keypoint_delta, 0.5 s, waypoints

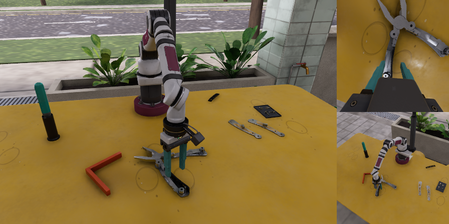R 19 499 552, 0 100 0, 80 0 60, 43. Camera 548, 0 48 88, 100 0 0

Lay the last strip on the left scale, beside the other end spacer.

R628474640514499478480501519
